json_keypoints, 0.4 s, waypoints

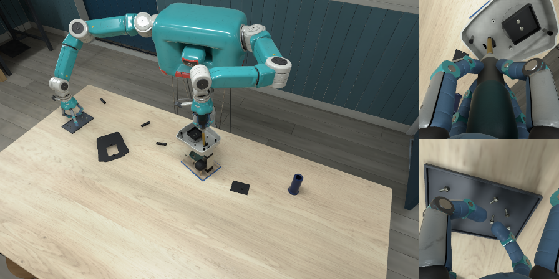R 366 -632 36, 0 0 -100, -69 72 0, 12, tips 0 -13 111, 96 0 109, 0 13 112, -94 0 110. L 487 165 316, -2 0 -100, -34 -94 1, 22, tips 0 20 122, 17 0 122, 0 -16 123, -18 0 123. Base. Camera 1230 432 1079, -64 -21 -74, -30 96 -1
{"right": {"points": [366.7, -632.3, 156.1, 377.3, -644.1, 36.0, 355.0, -620.7, 36.1], "thumb": [0.0, -12.8, 111.3], "index": [95.5, 0.0, 109.2], "middle": [0.0, 12.9, 111.7], "ring": [-94.1, 0.0, 110.4]}, "left": {"points": [489.5, 165.3, 435.5, 480.1, 145.5, 315.6, 494.6, 185.3, 315.4], "thumb": [0.0, 19.9, 122.4], "index": [17.3, 0.0, 122.4], "middle": [0.0, -15.8, 122.6], "ring": [-18.1, 0.0, 122.6]}, "base": [0.0, 0.0, 0.000]}

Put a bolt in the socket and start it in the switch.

{"right": {"points": [366.8, -631.9, 156.5, 377.4, -643.7, 36.5, 355.0, -620.2, 36.6], "thumb": [0.0, -13.2, 111.3], "index": [97.4, 0.0, 107.3], "middle": [0.0, 12.6, 111.7], "ring": [-97.2, 0.0, 107.4]}, "left": {"points": [488.4, 164.7, 433.1, 481.5, 151.7, 313.2, 491.1, 177.8, 313.1], "thumb": [2.0, -3.0, 108.5], "index": [-13.6, 1.0, 101.4], "middle": [9.0, 16.2, 98.7], "ring": [9.9, 1.0, 104.7]}}
